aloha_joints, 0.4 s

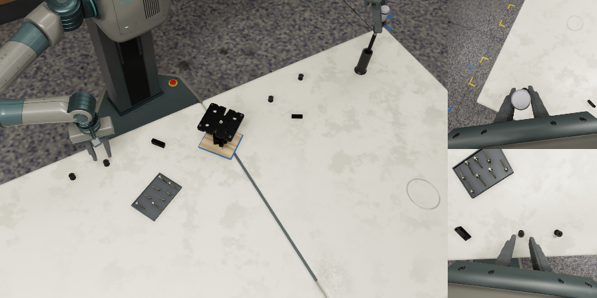R joints 76 71 -74 127 -92 94 -106, 457 -373 819, 0 0 -100, -32 -95 0, 36. L joints 101 66 -81 74 -101 92 -152, 673 642 998, 32 13 -94, 37 -93 0, 33. Torso joints 570. Base. Camera 1322 -527 2128, -42 32 -85, 59 81 1
[1.766, 1.159, -1.414, 1.290, -1.760, 1.598, -2.657, 0.26, 1.326, 1.235, -1.297, 2.219, -1.607, 1.649, -1.842, 0.28, 0.570, 0.000, 0.000, 0.000]

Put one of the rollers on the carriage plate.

[1.678, 1.202, -1.479, 1.362, -1.752, 1.457, -2.606, 0.14, 1.329, 1.235, -1.296, 2.219, -1.604, 1.651, -1.842, 0.28, 0.569, 0.000, 0.000, 0.000]
